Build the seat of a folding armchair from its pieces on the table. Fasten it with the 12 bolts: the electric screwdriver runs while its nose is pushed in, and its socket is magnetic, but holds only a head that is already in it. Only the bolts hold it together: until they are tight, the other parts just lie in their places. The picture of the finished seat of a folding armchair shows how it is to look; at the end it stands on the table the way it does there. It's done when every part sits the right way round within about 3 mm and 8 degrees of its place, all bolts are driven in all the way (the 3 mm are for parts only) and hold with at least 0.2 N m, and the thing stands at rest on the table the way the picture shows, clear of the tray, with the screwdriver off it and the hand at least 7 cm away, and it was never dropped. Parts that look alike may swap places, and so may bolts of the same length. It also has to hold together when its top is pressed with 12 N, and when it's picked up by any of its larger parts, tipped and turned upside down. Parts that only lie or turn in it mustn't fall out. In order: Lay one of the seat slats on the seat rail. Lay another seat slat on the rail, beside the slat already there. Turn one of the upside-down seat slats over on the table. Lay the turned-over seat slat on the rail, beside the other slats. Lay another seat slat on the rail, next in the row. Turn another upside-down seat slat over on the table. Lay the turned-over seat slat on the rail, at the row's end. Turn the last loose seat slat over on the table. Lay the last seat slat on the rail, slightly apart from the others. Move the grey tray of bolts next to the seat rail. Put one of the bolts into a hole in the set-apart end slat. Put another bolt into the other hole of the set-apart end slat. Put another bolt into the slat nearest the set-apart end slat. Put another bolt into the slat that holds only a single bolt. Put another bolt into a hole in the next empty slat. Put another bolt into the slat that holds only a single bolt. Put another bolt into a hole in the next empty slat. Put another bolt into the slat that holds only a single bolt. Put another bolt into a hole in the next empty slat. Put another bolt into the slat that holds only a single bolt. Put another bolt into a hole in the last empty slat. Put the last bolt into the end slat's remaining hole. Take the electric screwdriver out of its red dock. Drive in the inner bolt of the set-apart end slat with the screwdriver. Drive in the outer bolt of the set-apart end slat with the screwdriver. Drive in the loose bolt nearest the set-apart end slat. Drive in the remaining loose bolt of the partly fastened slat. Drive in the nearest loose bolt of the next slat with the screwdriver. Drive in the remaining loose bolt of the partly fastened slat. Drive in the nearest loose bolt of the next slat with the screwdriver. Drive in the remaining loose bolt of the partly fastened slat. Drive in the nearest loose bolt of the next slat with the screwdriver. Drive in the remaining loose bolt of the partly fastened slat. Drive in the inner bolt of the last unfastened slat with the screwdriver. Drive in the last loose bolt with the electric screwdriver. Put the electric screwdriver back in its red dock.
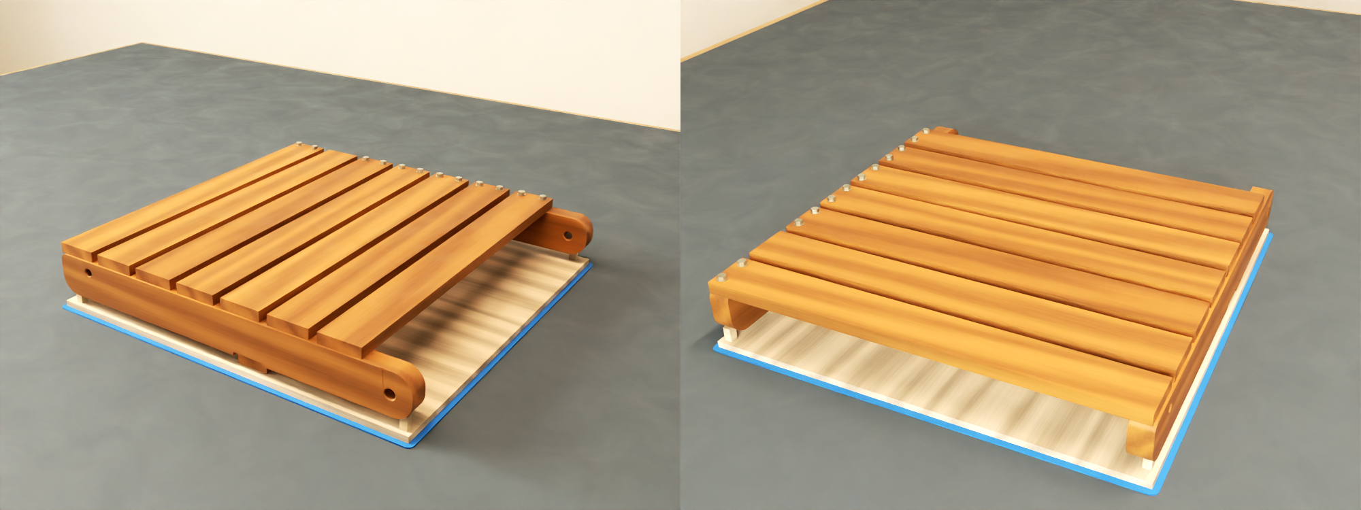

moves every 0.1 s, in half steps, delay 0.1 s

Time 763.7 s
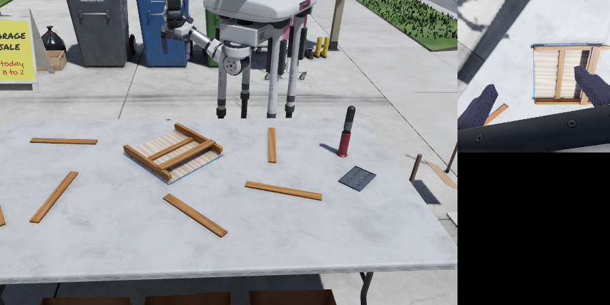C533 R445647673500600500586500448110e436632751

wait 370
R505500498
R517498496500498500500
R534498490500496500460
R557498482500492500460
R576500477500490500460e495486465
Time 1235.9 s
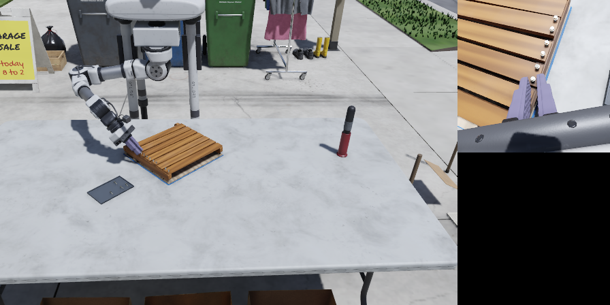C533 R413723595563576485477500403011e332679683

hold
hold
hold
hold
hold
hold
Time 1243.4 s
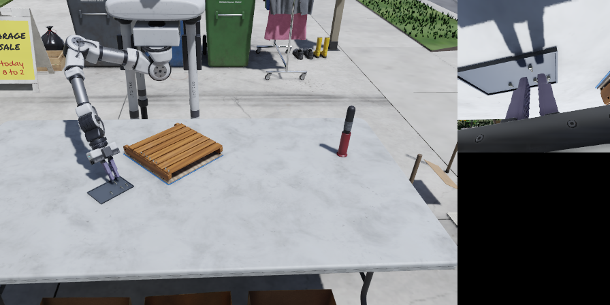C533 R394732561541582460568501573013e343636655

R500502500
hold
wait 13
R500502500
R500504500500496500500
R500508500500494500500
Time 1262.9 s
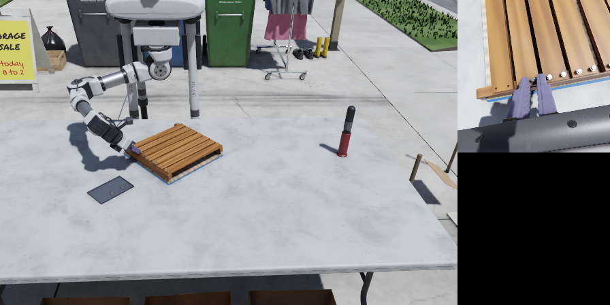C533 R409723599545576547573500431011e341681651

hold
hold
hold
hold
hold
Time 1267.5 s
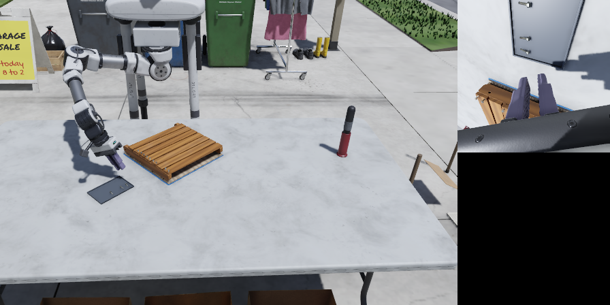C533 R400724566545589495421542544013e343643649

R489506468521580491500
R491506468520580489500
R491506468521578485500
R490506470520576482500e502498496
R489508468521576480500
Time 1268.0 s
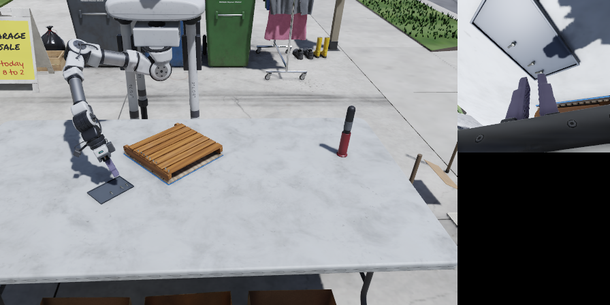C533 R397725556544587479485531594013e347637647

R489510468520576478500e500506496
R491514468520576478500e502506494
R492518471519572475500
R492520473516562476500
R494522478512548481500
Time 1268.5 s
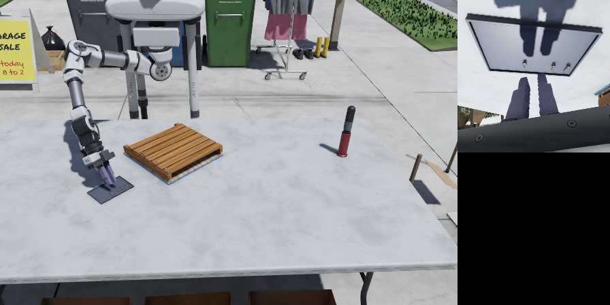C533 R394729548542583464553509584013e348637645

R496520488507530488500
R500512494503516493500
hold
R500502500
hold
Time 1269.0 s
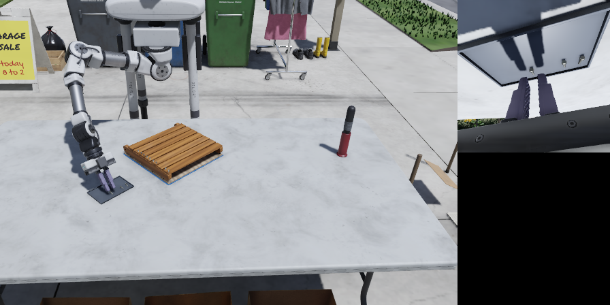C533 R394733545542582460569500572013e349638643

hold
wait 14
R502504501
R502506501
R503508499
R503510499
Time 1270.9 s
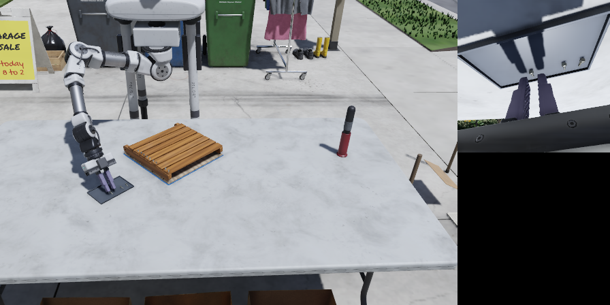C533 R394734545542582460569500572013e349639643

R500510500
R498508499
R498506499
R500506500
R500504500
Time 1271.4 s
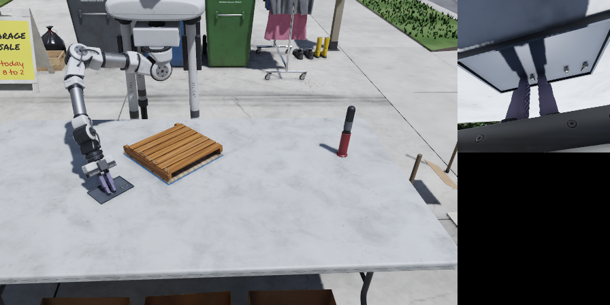C533 R394736545542582460569500572013e348640642

hold
R500502500502500501487
hold
hold
hold
hold
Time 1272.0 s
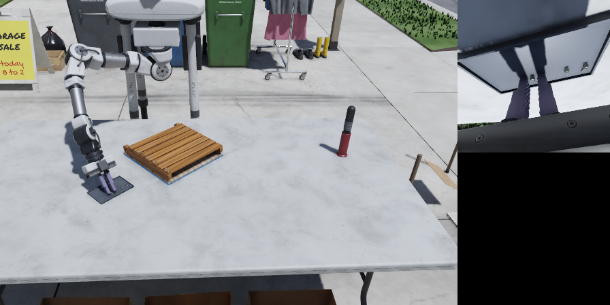C533 R394736545541582460569500572007e349640642

hold
hold
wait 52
R501494503497496501500
R501484507496488505500
R502470516489472511500
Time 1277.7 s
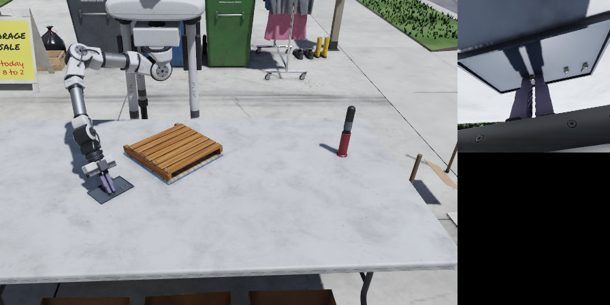C533 R394735546542582460568501574006e348639643

R505458524482454517500
R506460533477438521500
R505468541473430524500
R506476543471426523500
R509482542469426522500
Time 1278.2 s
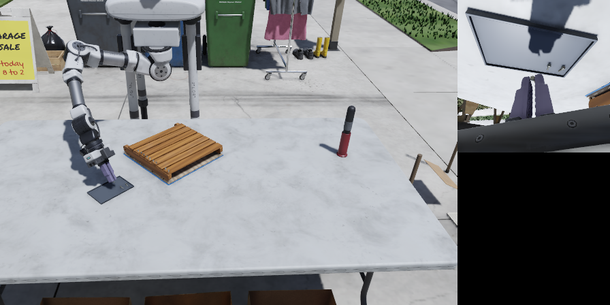C533 R395726554545583466521527594006e343640653

R511486543468426521500
R511486543466424519500
R511486541467424517500
R512490539465426516500
R511492541464426515500
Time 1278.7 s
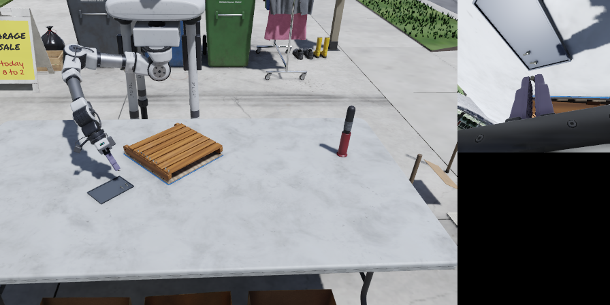C533 R398722565551582475452551572006e337649662

R511494543464426514500
R510496545463426511500
R512498546463426511500
R512498546462426508500
R511496543460426508500
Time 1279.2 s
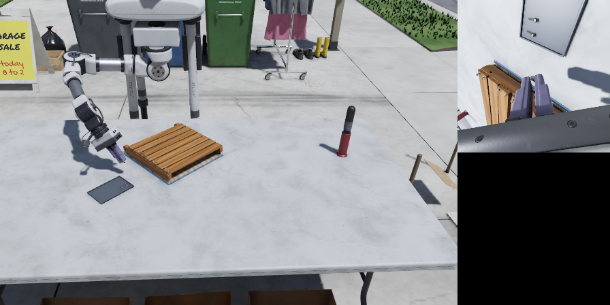C533 R401720577556581483418557505006e333660670

R511496543459426505500
R511498543459426505500
R511500543458428502500
R511502543459428501500
R511502543457428500500
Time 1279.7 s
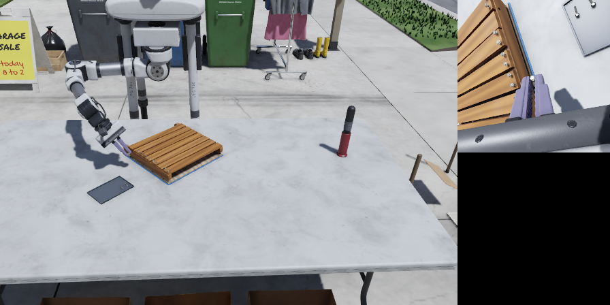C533 R404720589561579492438541433006e332673677

R506502543455428499500
R507504542456432497500
R508504540460438497500
R507504531469452496500
R503504520479468498500
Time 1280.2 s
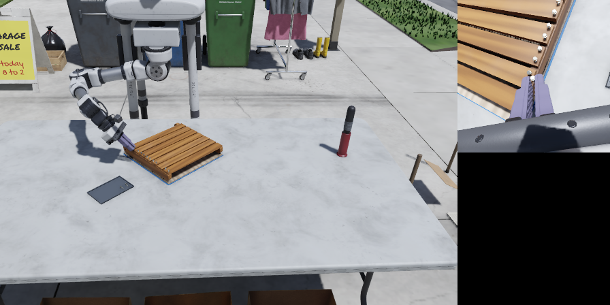C533 R406720599564577499487510401006e332683683

R501502509490484498500
R501500503
R500500500500498500500
hold
hold
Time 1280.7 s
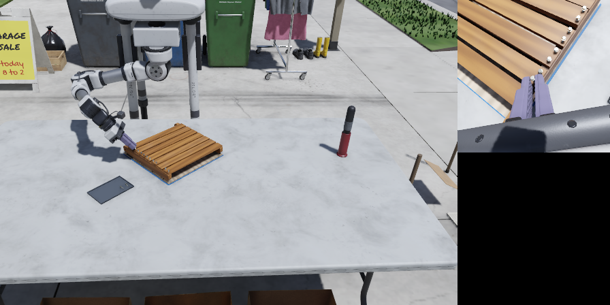C533 R406721602565576502503500400006e333686684

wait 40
R500502500
R500504500
R500504500
R500506500
R500506500
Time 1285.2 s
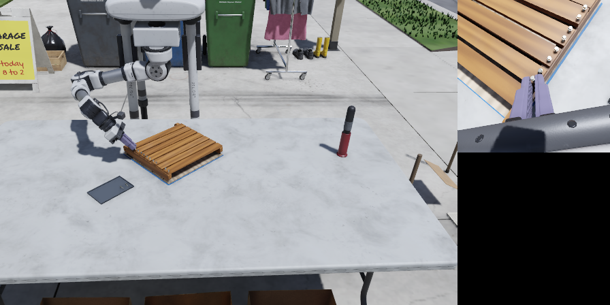C533 R406722602565576502503500400006e333686684

R500506500
R500506500
R502506501
hold
hold
hold
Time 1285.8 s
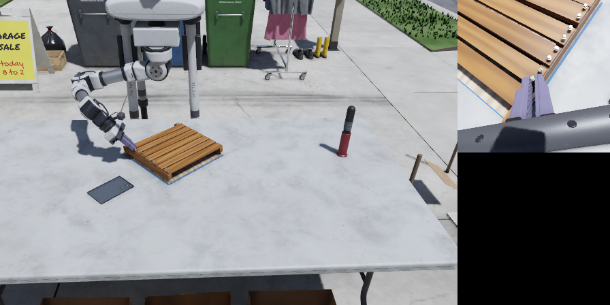C533 R406722602566575502503500400006e333686684

hold
hold
hold
hold
hold
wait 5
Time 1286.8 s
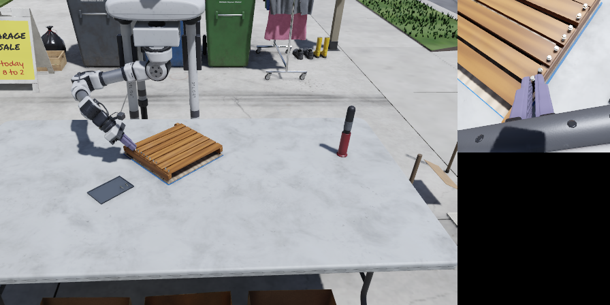C533 R406722602566575502503500400006e333686684

hold
hold
hold
hold
hold
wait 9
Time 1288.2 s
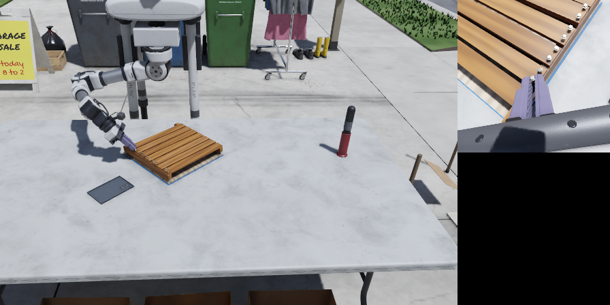C533 R406722602566575502503500400006e333686684

hold
hold
hold
hold
hold
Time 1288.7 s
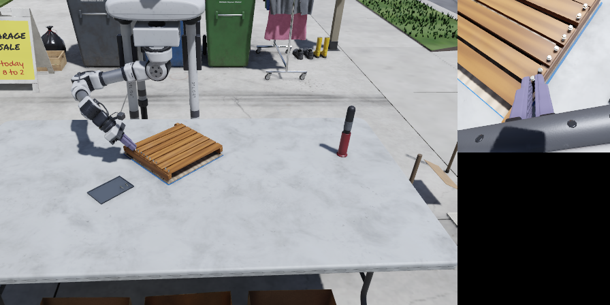C533 R406722602566575502503500400006e333686684

hold
hold
R501504503
hold
R501502503
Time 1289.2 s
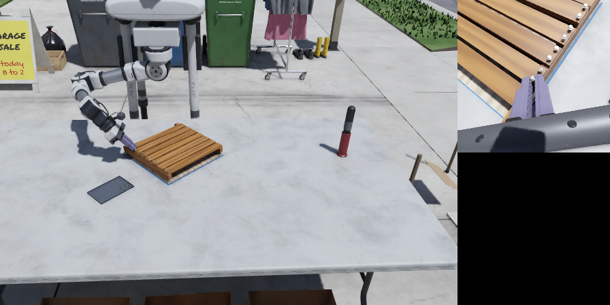C533 R406722602565576502503500400006e333686684

hold
hold
R501500503
R501502503
R501504503
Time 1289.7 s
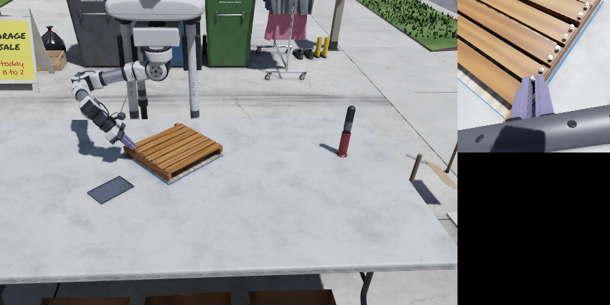C533 R406722602565576502503500400006e333686684

R499504502500500500500
hold
hold
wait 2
R501500503502500501514
R501500503502500501505
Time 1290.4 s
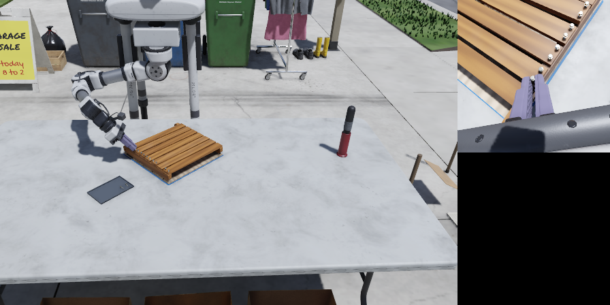C533 R406723602565576501503499400006e333686685

hold
hold
hold
hold
hold
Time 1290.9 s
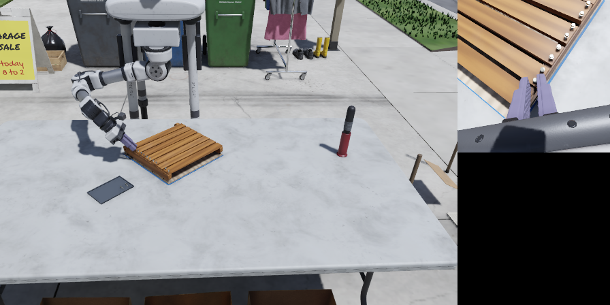C533 R406723603565576502503500400011e333686685

hold
hold
hold
hold
hold
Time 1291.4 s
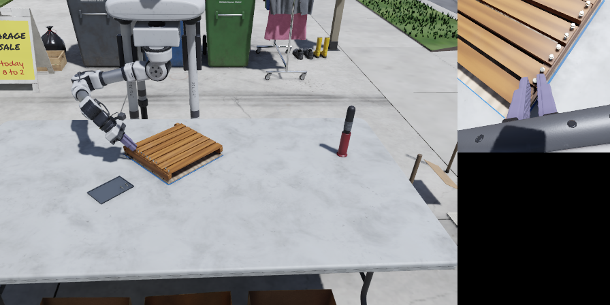C533 R406723603565576502503500400011e333686685

hold
hold
hold
hold
hold
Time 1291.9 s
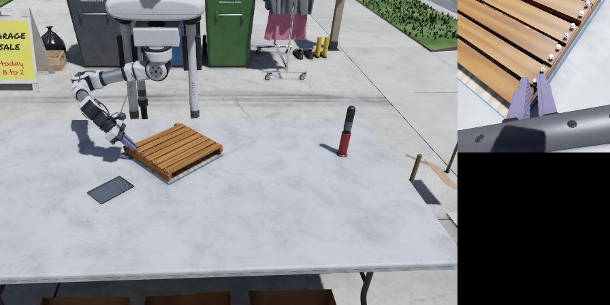C533 R406723603565576502503500400011e333686685

hold
hold
hold
hold
hold
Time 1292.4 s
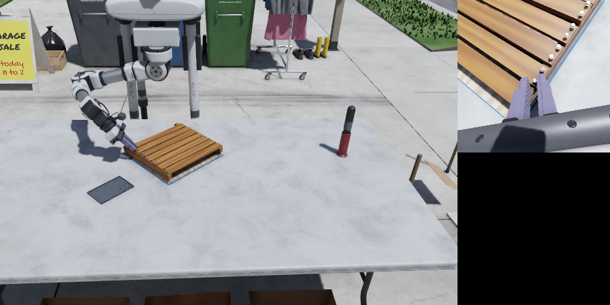C533 R406723603565576502503500400011e333686685

hold
hold
hold
hold
hold
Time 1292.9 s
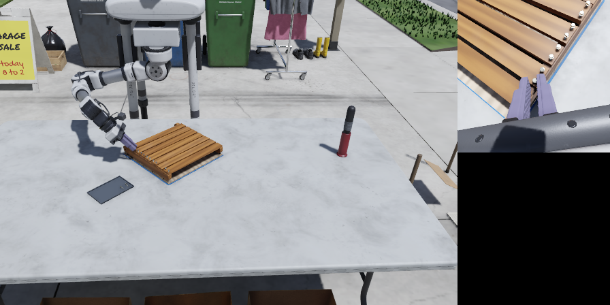C533 R406723603565576502503500400011e333686685

hold
hold
hold
R501500498
R500496496504508500500
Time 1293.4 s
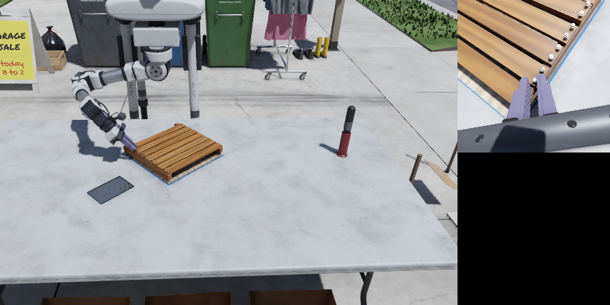C533 R406723603565576502503500400011e333686685

R499490491511518500505
R499486482521532502500
R497484475531546504500
R496486468540556503497
R494490467542564502500
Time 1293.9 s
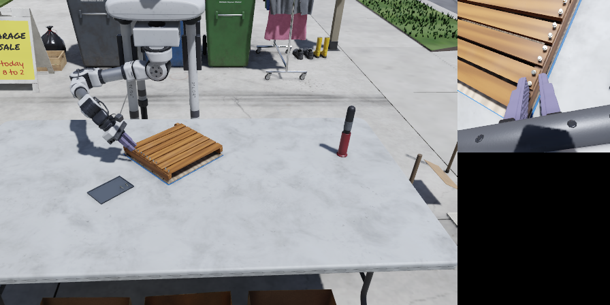C533 R406720598563577498475518405016e332678681

R495494465542566502500
R497496464540568501500
R497500464541568499500
R496502466540568497500
R496502466538568496500
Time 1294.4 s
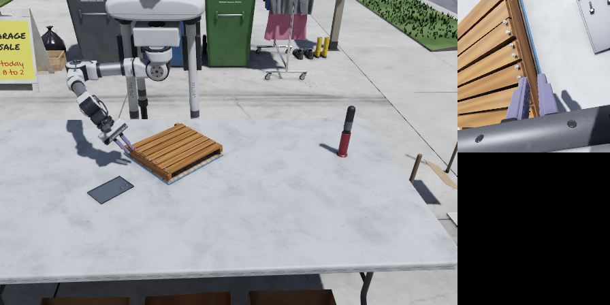C533 R404719589560580491428548451013e332666676

R496502466539570494500
R495502464539570494500
R495502464537570493500
R497502464536570491500
R497504464537570489500
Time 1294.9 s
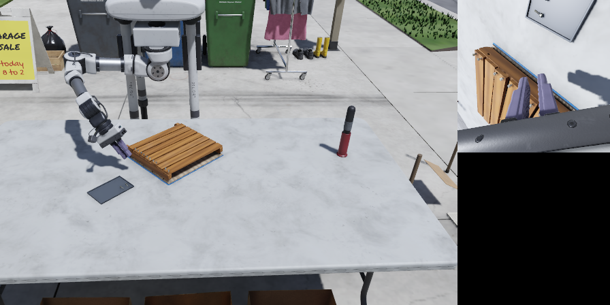C533 R404719579555582482421558522013e334654670

R497504464537570489500
R495504464535570488500
R497504464534570486500
R498506462532570485500
R497510464532570485500
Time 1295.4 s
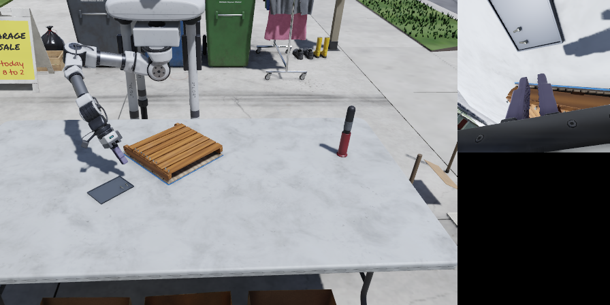C533 R403721569551582475463547580013e339642662

R495512465531572482500
R495514465530572480500e520472471
R495516465530570480500e516488472
R495524465531568478500e515496469
R495530465528566479500
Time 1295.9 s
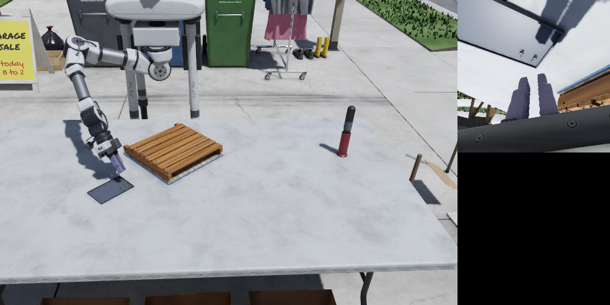C533 R402724560546582467529522593013e344636653

R497534471523558481500
R500532478517544485500
R501526487510528491500
R500516494504514495500
R501508498
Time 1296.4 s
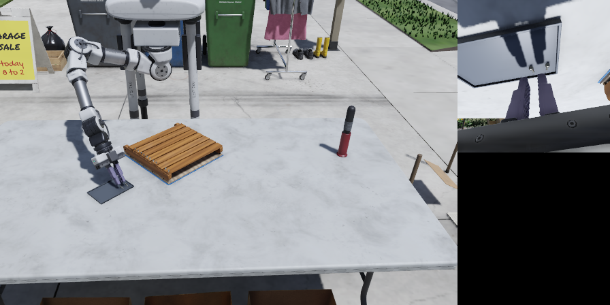C533 R401732554543582462566501575013e348634646

hold
hold
hold
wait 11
R500500500500498500500
R500502500500492500500e490522503
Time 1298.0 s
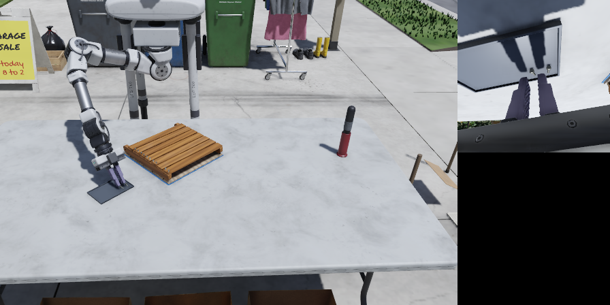C533 R401733554543582462566500575013e348635646

R500506500500486500500
R502508501502484501500
R501508503500488500500
R500508500500494500500
R498508499
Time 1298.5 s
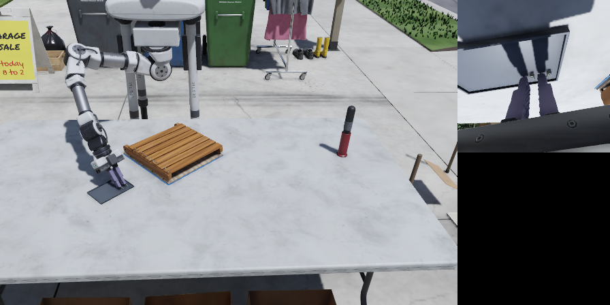C533 R401735554547582467558500582013e345641646

R501506498
R501504498
hold
hold
R500502500500500500487
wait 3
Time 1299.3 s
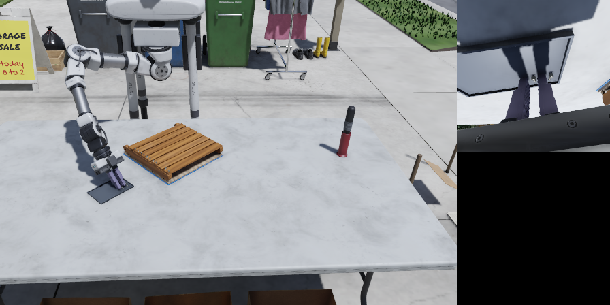C533 R401736554547582467558500582013e346642646

hold
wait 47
R500500500
R501492503499494502500
R500480504496488505500
R501464513488472508500
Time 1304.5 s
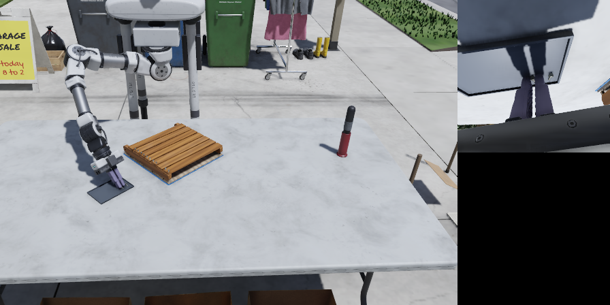C533 R401735554547582468556501583006e345642646

R501454524482456512500
R500454532476442516500
R501460535471432518500
R501468535469426518500
R503478536469426518500
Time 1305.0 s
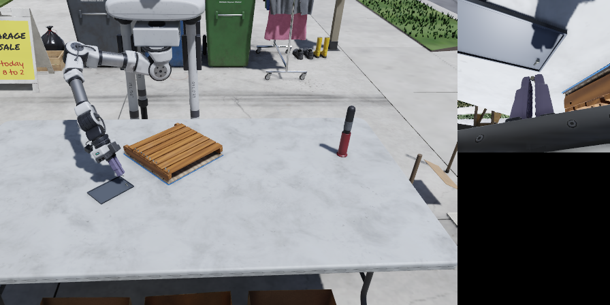C533 R401724561549583473515522596006e342642654

R502482538468426515500
R501484539469426513500
R501488539467426512500
R501490539466426510500e483542526
R499490539467428508500
